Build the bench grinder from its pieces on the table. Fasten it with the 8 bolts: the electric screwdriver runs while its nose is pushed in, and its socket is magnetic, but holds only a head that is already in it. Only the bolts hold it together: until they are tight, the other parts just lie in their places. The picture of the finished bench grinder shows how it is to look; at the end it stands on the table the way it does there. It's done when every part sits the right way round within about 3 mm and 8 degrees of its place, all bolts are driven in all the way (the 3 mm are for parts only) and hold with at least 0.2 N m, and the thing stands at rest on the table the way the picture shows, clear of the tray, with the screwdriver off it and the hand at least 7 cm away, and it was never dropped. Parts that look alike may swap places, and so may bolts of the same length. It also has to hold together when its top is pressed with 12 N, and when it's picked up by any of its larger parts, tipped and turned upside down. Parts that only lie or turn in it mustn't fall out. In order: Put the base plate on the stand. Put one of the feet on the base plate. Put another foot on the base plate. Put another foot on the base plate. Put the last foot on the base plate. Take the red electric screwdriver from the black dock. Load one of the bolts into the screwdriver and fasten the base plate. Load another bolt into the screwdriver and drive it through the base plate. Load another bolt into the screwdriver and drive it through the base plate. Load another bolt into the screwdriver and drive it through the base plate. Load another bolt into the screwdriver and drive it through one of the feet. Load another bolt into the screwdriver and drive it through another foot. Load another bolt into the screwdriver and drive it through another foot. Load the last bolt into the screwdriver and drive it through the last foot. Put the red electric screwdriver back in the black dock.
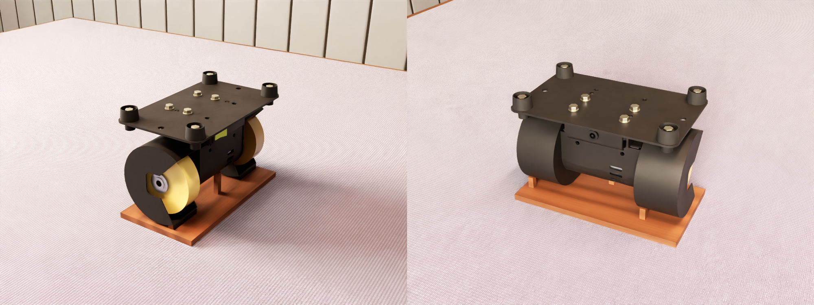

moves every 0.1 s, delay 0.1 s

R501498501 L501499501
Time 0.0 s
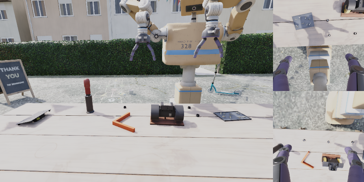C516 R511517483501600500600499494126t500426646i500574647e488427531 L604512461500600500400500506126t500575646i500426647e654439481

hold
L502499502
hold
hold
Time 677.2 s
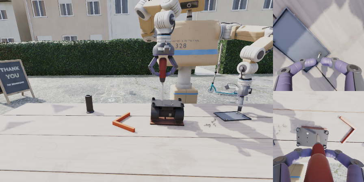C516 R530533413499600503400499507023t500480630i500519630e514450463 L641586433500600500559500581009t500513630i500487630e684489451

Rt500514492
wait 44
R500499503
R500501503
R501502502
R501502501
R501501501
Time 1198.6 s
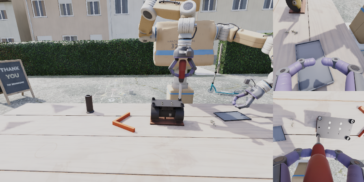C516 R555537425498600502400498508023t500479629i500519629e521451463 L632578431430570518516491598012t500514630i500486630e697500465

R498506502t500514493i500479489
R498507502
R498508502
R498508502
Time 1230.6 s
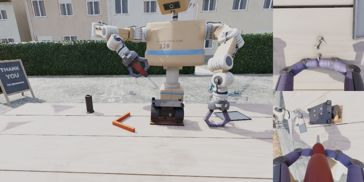C516 R511536448568572486430569518023t500479630i500519630e440471509 L593594403500600500600500497000t500508626i500493627e621494441

L502492504t500489495i500517490
L502485502t500488494i500517489
L503478501
L503482501i500518487
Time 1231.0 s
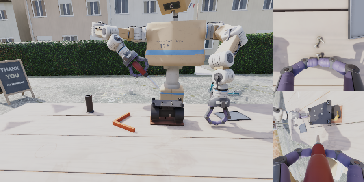C516 R511535448568572485430569518023t500479630i500519630e440471509 L594588403500600499600500497000t500508628i500493629e624489440

Lt500489492
hold
hold
hold
Rt500514493
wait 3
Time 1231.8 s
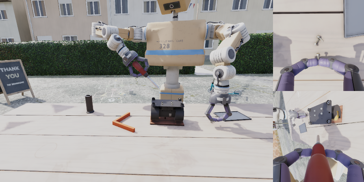C516 R511536448568572485430569518023t500480630i500519630e440471509 L594587403500600500600500497000t500507628i500493629e625488439

hold
hold
hold
Li500519486
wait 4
L501500502
L500502503
L500506503
L499508503
L499509503500500500500
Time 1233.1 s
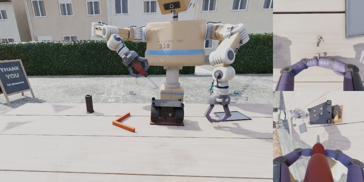C516 R511536448568572485430569518023t500480630i500519630e440471509 L594589403500600500600500497000t500507628i500493629e623490440

L500509502
L501506502500500500500
L501503503
L502501502
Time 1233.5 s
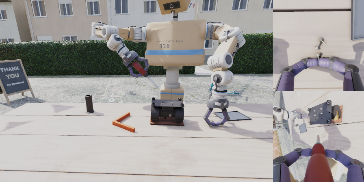C516 R511536448568572485430569518023t500480630i500519630e440471509 L593593403500600500600500497000t500507628i500493629e621493441

hold
hold
hold
hold
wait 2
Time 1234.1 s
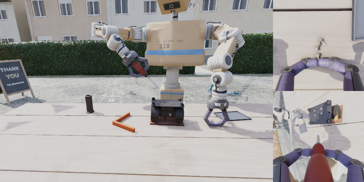C516 R511536448568572485430569518023t500480630i500519630e440471509 L593593403500600500600500497000t500507628i500493629e621493441

Li500518487
Lt500495497i500509495
Lt500501500i500501500
Lt500502500i500498500
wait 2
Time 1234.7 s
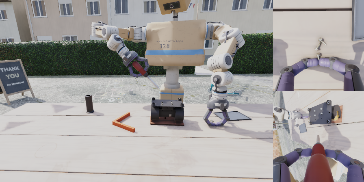C516 R511536448568572485430569518023t500480630i500519630e440471509 L593593403500600500600500497000t500509628i500493629e621494441

Lt500501501i500498501
Lt500502501i500498501
Li500498501
L501498502t500503501i500497501
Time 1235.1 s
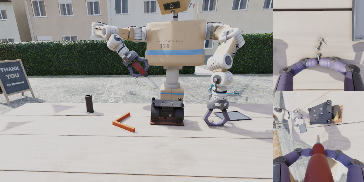C516 R511536448568572485430569518023t500480630i500519630e440471509 L593593403500600500600500497003t500510629i500491629e621493441

L501497502i500497501
L501494501t500502501
L502491501
L503488501
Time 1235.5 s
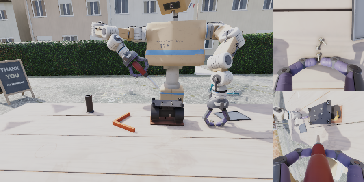C516 R511536448568572485430569518023t500480630i500519630e440471509 L593592403500600500600500497008t500513630i500488630e622492441

L503487501
L502488502
L502491502
L502494501
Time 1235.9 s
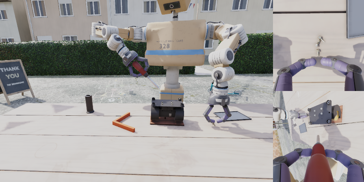C516 R511536448568572485430569518023t500480630i500519630e440471509 L593587403500600500600500497008t500513630i500488630e624489440

hold
L502498502
hold
hold
hold
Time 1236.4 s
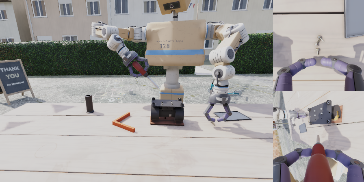C516 R511536448568572485430569518023t500480630i500519630e440471509 L593586403500600500600500497008t500513630i500488630e624488440

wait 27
L501502503500498500500
L501505503500497500500
L501507504500496500500
L501507504500495500500
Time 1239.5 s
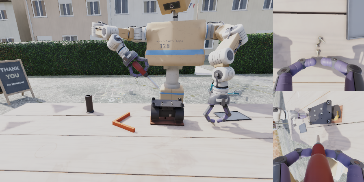C516 R511536448568572485430569518023t500480630i500519630e440471509 L593589403500600500600500501008t500513630i500488630e623490440

L501507504
L501506502
L501506501
L501506502
